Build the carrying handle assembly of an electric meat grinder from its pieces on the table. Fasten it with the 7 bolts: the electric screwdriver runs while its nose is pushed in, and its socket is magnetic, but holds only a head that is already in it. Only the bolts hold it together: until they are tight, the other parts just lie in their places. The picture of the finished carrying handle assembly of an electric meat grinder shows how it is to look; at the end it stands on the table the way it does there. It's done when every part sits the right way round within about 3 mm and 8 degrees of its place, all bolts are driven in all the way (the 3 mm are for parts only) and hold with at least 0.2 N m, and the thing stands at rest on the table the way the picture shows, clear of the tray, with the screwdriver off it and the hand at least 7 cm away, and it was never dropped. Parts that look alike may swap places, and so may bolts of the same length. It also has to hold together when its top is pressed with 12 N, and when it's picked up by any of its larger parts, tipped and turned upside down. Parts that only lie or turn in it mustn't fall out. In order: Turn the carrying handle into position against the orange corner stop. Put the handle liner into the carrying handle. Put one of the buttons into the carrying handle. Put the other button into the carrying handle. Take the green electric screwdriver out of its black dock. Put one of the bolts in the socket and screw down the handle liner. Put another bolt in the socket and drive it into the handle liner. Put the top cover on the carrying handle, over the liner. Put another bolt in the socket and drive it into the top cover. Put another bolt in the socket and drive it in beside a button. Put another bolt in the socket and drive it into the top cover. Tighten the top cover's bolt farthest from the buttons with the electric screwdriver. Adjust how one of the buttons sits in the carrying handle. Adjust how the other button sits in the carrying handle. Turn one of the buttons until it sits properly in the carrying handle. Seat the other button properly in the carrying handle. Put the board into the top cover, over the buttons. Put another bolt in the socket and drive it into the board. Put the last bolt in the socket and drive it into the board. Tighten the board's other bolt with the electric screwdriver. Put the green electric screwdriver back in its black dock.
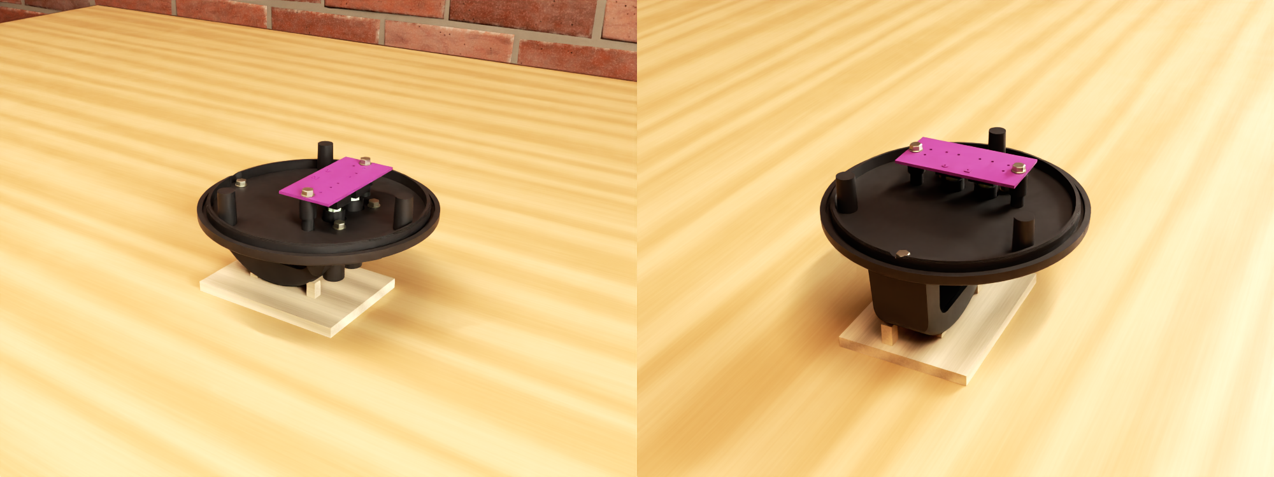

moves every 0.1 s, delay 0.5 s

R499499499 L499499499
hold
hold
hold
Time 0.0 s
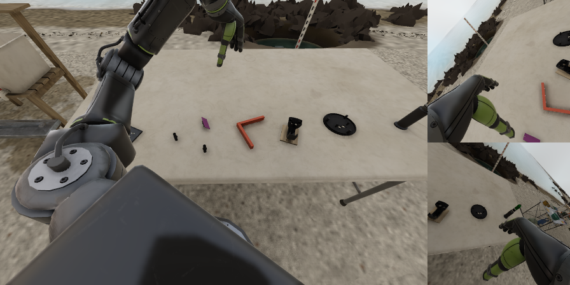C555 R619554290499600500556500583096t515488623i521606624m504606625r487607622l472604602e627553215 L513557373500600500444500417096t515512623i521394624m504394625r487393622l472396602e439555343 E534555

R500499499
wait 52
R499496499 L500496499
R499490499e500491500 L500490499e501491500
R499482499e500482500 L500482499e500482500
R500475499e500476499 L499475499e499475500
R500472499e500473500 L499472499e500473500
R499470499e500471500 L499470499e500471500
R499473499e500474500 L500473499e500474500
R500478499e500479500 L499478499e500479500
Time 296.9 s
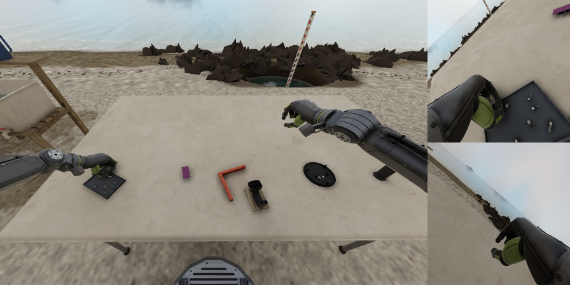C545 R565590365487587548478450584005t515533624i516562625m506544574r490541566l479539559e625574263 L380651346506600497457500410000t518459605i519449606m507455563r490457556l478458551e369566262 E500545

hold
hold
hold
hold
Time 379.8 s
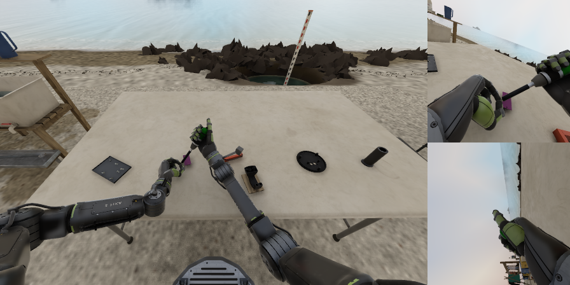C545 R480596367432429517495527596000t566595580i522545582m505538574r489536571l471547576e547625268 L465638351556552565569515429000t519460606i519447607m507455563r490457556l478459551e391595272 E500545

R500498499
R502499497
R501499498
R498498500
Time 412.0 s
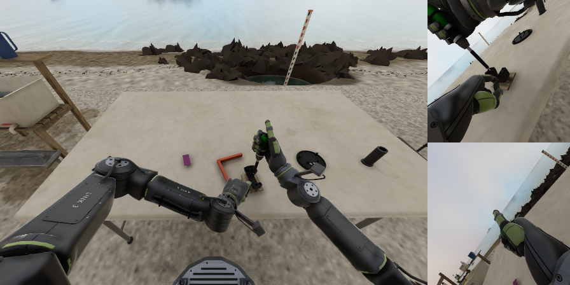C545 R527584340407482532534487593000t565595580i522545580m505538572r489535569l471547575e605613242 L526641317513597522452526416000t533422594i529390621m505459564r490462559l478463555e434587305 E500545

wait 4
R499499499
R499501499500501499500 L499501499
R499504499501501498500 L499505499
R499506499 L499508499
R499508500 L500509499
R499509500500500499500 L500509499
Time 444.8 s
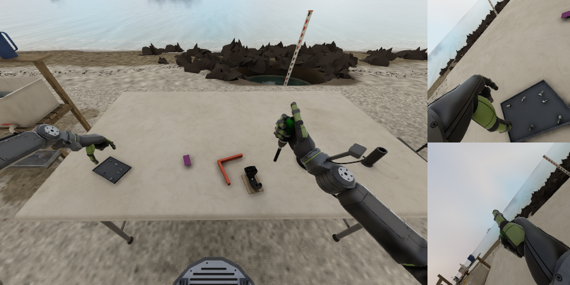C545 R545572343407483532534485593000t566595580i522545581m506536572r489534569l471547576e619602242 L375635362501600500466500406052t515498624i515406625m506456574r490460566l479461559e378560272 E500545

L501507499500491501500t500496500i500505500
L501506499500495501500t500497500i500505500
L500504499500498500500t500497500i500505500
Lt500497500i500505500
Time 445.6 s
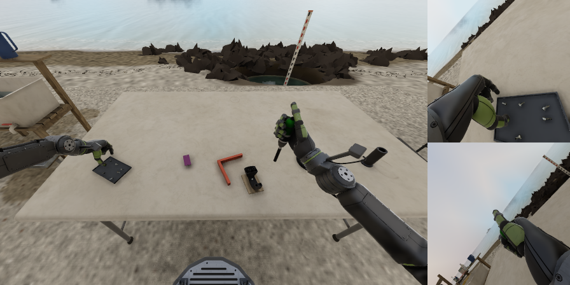C545 R545572343407483532534485593000t566595580i522545581m506536572r489534569l471547576e619602242 L375641362500600500500500400033t515487624i515421625m506456574r490460566l479461559e377557272 E500545

Lt500496500i500505500
Lt500496500i500505500
Lt500496500i500505500
Lt500496500i500505500
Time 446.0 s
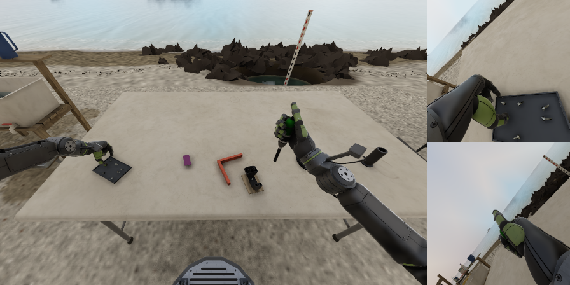C545 R545572343407483532534485593000t566595580i522545581m506536572r489534569l471547576e619602242 L375642362500600500501500400025t515482624i515427625m506456574r490460566l479461559e378558272 E500545

Lt500496500i500505500
Lt500496500i500505500
L501500499t500496500i500505500
L501501499t500496500i501505500
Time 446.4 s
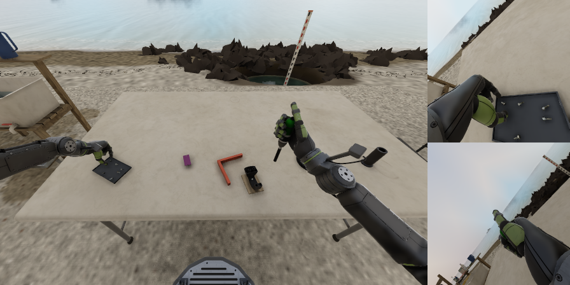C545 R545572343407483532534485593000t566595580i522545581m506536572r489534569l471547576e619602242 L375642362500600500501500400018t515478624i515433625m506456574r490460566l479461559e378558272 E500545

L500502500t500496500i501505500
L500502500t500496500
L501502499t500495500i500502500
Lt500495500
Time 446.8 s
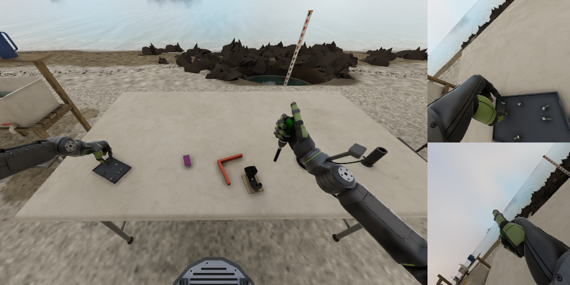C545 R545572343407483532534485593000t566595580i522545581m506536572r489534569l471547576e619602242 L375642362500600500501500400011t515473624i515438626m506456574r490460566l479461559e378558272 E500545

L501500499t500495500
Lt500498499i500503499
Lt500494498i501507498m500500498r500500498l500500499
R500499499 Lt500499500i500499500m500500501r499500500l500500501
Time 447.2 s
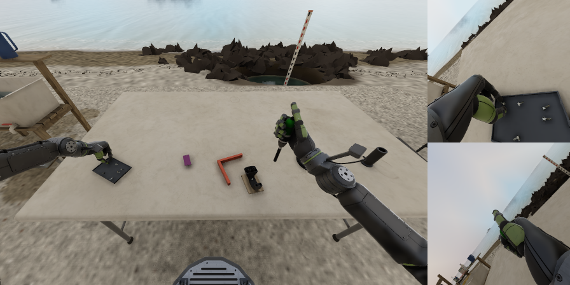C545 R545572343407483532534485593000t566595580i522545581m506536572r489534569l471547576e619602242 L375643363500600500501500400003t515468624i516444626m506456574r490460566l479461559e378558272 E500545

Lt500499500i500501500m500500501
L501499498t501496499i501504499m500500499r500500499l500500499
L501499496m500500497r500500497l501500497
L501499493t500499500i500502500m500500497
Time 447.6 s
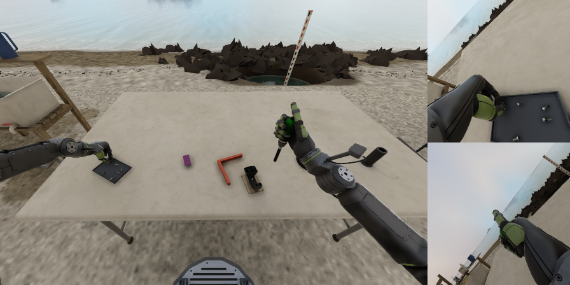C545 R545572343407483532534485593000t566595580i522545581m506536572r489534569l471547576e619602242 L375643363500600500501500400000t515463624i516445625m506456574r490460566l479461559e378559273 E500545

L501499491m500500497r500500497l500500497
L501499491i500499500m500500497r500499498l500499498
L501499491m500500499r500499499l500500499
L501498493i500499500m500500501r500500501l500500501
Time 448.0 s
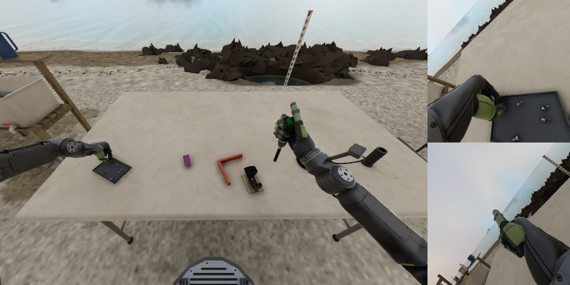C545 R545572343407483532534485593000t566595580i522545581m506536572r489534569l471547576e619602242 L375643362500600500500500400000t515461623i517448625m506456573r490460565l479461559e378558272 E500545

L501495496t500502501i499496501m500500502r500500502
L500489498i499495501m500500505r500500502l500500502
L497482500r500500502
L494473501t500504500i499495500r500500502l500500502
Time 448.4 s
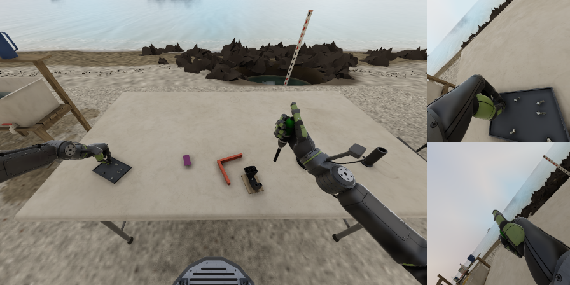C545 R545572342407483532534485593000t566595580i522545581m506536572r489534569l471547576e619602242 L376643359500600500501500400000t515461624i517449625m506456569r490459561l479460555e376557269 E500545

L492466501t500503500r500500502
L493470501
L496485500l501500501
hold
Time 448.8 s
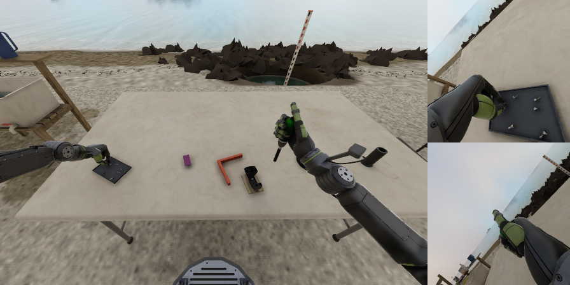C545 R545572343407483532534485593000t566595580i522545581m506536572r489534569l471547576e619602242 L375641358500600500501500400000t515462624i516445625m506457573r490459563l478460557e375556267 E500545

L501499500
hold
hold
hold
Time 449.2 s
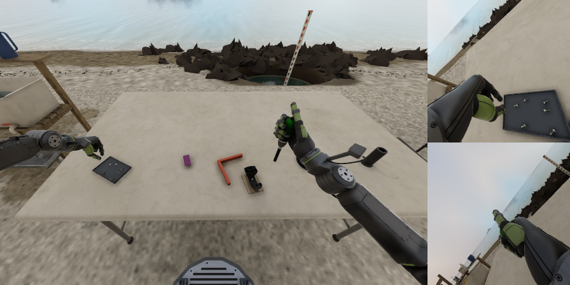C545 R545572342407483532534485593000t566595580i522545581m506536572r489534569l471547576e619602242 L372629358500600500501500400001t515465624i516441625m506456575r490459565l478460559e374553264 E500545

hold
hold
hold
hold
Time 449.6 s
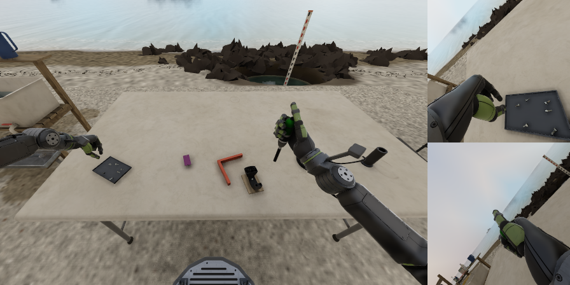C545 R545572343407483532534485593000t566595580i522545581m506536572r489534569l471547576e619602242 L372629359500600500500500400002t515465624i516441625m506456575r490459566l479460559e374553264 E500545

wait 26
Lt500504501i500495502
Lt499516503i498481503
Lt499532502i498467501
Lt500539498i499462497
Lt501531495i501472495
hold
hold
hold
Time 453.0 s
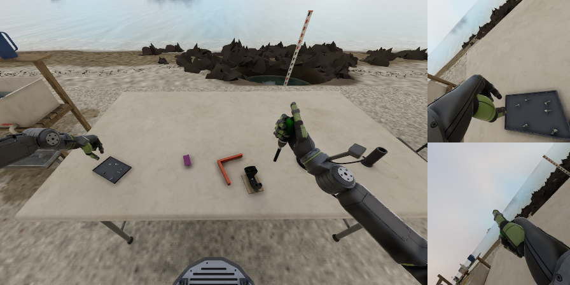C545 R545572343407483532534485593000t566595580i522545581m506536572r489534569l471547576e619602242 L372629359500600500501500400027t514481627i514422628m506456575r490459566l479460559e374553264 E500545

Lt500501500
hold
L500498499t500484502i500509501
L500497499t500482499i500511501
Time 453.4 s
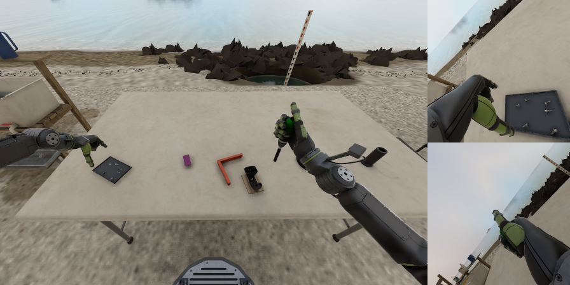C545 R545572343407483532534485593000t566595580i522545581m506536572r489534569l471547576e619602242 L372629359500600500500500400069t515511623i515399625m506456575r490459566l479460559e374553264 E500545

L500496500t500484496
L501496500500499499500t500489489i500502498
L501497499500498498500t501489485i500505491
L501498499500498498500t501489487i500508486
L501501499500498497500t501487492i501510483
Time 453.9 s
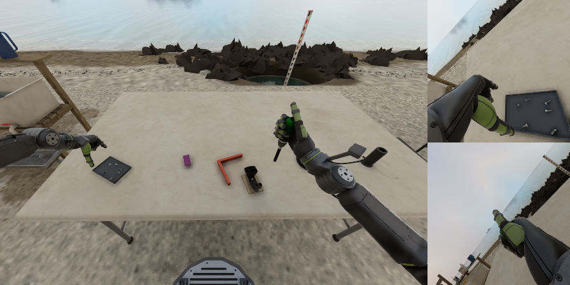C545 R545572343407483532534485593000t566595580i522545581m506536572r489534569l471547576e619602242 L372629359500600500501500400053t515500624i515407627m506456575r490459566l479460559e374553264 E500545

L501504499500498497500i501510489
L500505499501498497500t501489499i501510495
L500506499501498497500i501510499
L501506498500498496500i502512500
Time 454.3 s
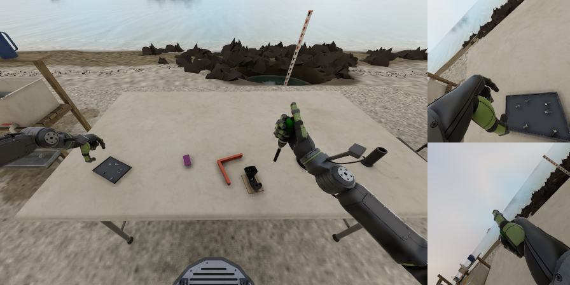C545 R545572343407483532534485593000t566595580i522545581m506536572r489534569l471547576e619602242 L372628359502600500503500400033t516484609i515417618m506456575r490459566l479460559e374553264 E500545

L502506498500498496500i501511500
L501505499500497497500t500497500i500505500
L500506498501497497500t500499501
L500506498501498497500t500499499i501506498m500500498r500500499l500500499
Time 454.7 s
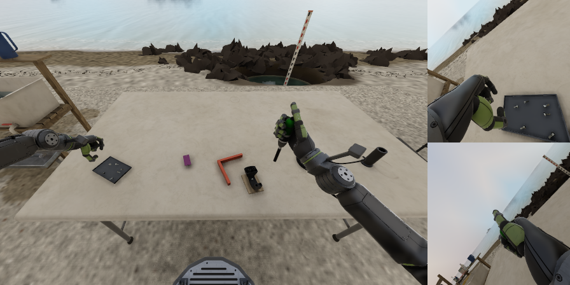C545 R545572343407483532534485593000t566595580i522545581m506536572r489534569l471547576e619602242 L372631359507600501506500400014t517472606i517429608m506456575r490459566l479460559e374555264 E500545

L499507498500498497500t501493496i503513494m500500497r500500497l500500497
L500507499500498497500t501488493i503515492m500500497
L501506500t501490496i501508496m500500497r500500497l501500497
L501505500501499499500t499503503i498491505m500500502r500500502l500500502
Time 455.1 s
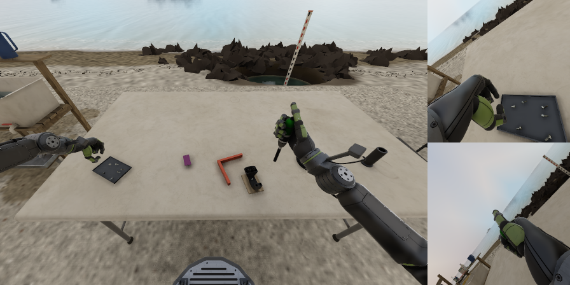C545 R545572343407483532534485593000t566595580i522545581m506536572r489534569l471547576e619602242 L373634359513599501509500400006t517468606i518438608m506456575r490459566l479460559e374556265 E500545

L501504499m500500503r500500502l500501503
L501503498500500499500m500500502
L501500499i499497501m500500501r500500502
Lt500501501
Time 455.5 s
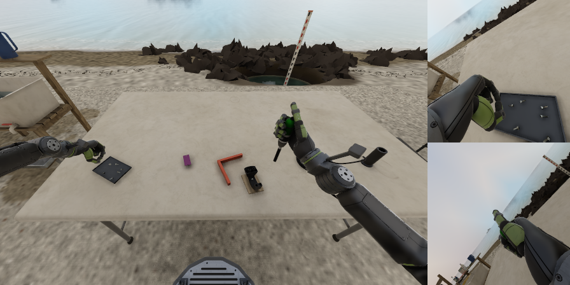C545 R545572343407483532534485593000t566595580i522545581m506536572r489534569l471547576e619602242 L373638358516599502512500401000t518461602i520449603m507456571r490459563l479460556e374558266 E500545

hold
hold
hold
hold
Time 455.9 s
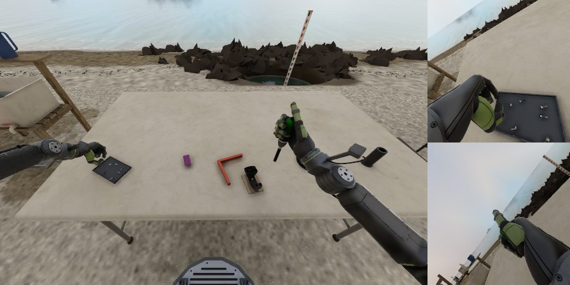C545 R545572343407483532534485593000t566595580i522545581m506536572r489534569l471547576e619602242 L373639358518598502512500401001t517465606i518441608m507456573r490460565l479461559e375559266 E500545

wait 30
L503503498
L507509497e502499503
Re500500500 L509514497
L508515499
L505515498
L502508499
L500505499
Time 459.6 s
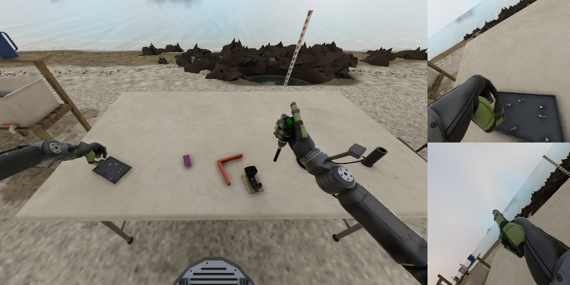C545 R545572342407483532534485593000t566595580i522545581m506536572r489534569l471547576e619602242 L374642358518598502512500401002t517465607i518440608m507457574r490460566l479461559e375559266 E500545

L500503499
hold
hold
Lt500501501
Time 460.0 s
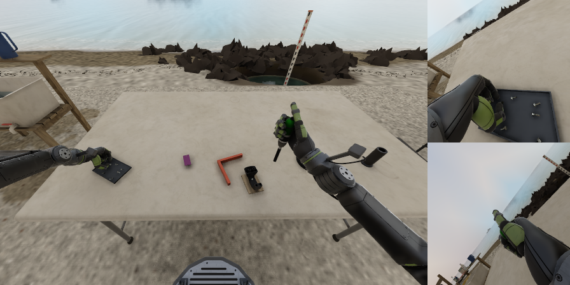C545 R545572342407483532534485593000t566595580i522545581m506536572r489534569l471547576e619602242 L376648358518598502512500401002t517465607i518440608m507457574r490460566l479461559e376562268 E500545

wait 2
Lt500500501
Lt500498499i500502499r500500499
Lt501496498i501504498m500500497r500500497l500499498
Lt501494498i501505498l501500497
Lm500500497r500500497l501499497
Li500503499m500500497r500500497l501499497
Lt500498500m500500497r500500497
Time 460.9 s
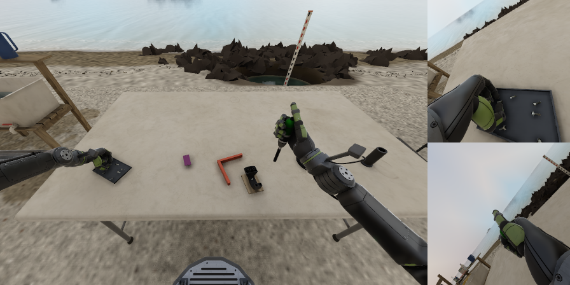C545 R545572343407483532534485593000t566595580i522545581m506536572r489534569l471547576e619602242 L376648358518598502512500401002t518465606i518440607m507457574r490460566l479461559e376563268 E500545

Li501503500m500500497r500500497l500500498
Lt500497499m500500497r500500497l500500498
Li501504499m500500497l500500498
Lt500496499m500500497r500499497l500499498
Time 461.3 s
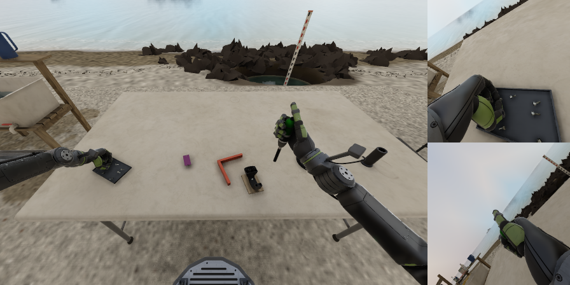C545 R545572343407483532534485593000t566595580i522545581m506536572r489534569l471547576e619602242 L376649358518598502512500401000t519460604i519445605m507457571r490460563l479461556e376563268 E500545

Lm500500497
Lt500496498i500504498m500499498l500499499
L500498499r499499499l500499499
L500497500m500499499
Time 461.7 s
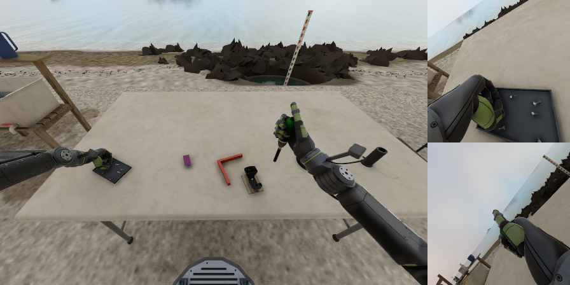C545 R545572343407483532534485593000t566595580i522545581m506536572r489534569l471547576e619602242 L376649358518598502512500401000t519459605i520446606m507456567r490460559l479460553e376563268 E500545

L500494500r499499499
L500492500r500498499
L500490499
L500490500
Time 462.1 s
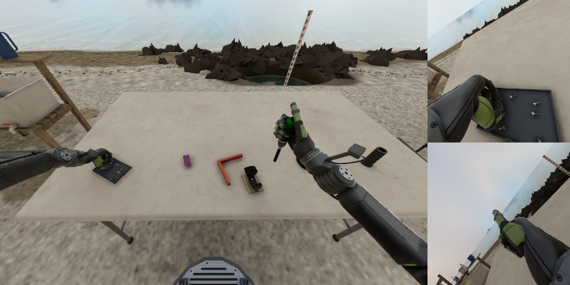C545 R545572343407483532534485593000t566595580i522545581m506536572r489534569l471547576e619602242 L376649358518598502512500401000t518459605i519446607m507456563r490459557l478459551e376563268 E500545

L500493500
hold
hold
hold
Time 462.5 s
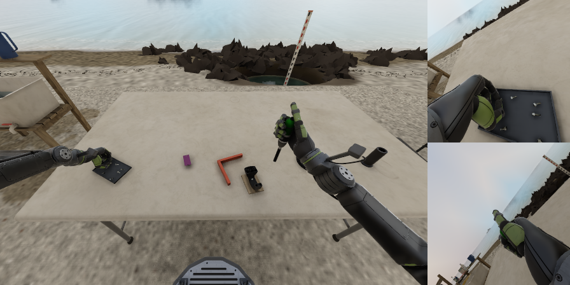C545 R545572343407483532534485593000t566595580i522545581m506536572r489534569l471547576e619602242 L376647358518598502512500401000t518459605i519446607m507455563r490457556l478458551e376562267 E500545

hold
hold
hold
hold
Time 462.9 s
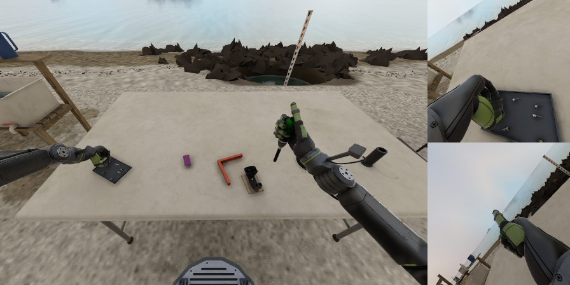C545 R545572343407483532534485593000t566595580i522545581m506536572r489534569l471547576e619602242 L376645358518598502512500401000t518459605i519446607m507455563r490457556l478458551e375561267 E500545

hold
hold
hold
Lt500496498
hold
hold
Li501505498
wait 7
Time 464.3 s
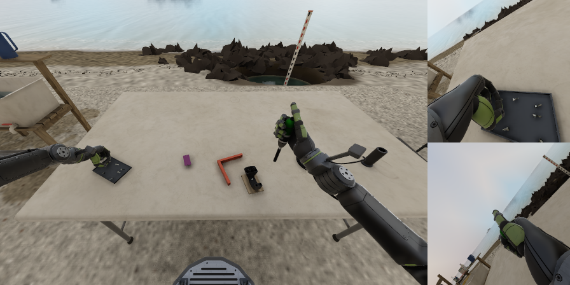C545 R545572343407483532534485593000t566595580i522545581m506536572r489534569l471547576e619602242 L376645358518598502512500401000t518459605i519447607m507455563r490457556l478458551e375561267 E500545

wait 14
L501498499
R497500501500499501500 L503496498
R492502504499498503500 L507493498501499499500t501495498
R482504510498497507500 L517492497502497496500
R472506516497495511500 L528491495502494492500
R465507519496494512500 L536493495503493490500
R464507519495494512500 L539496496504493490500
R464507518495494512500 L540497495504492490500e498503494
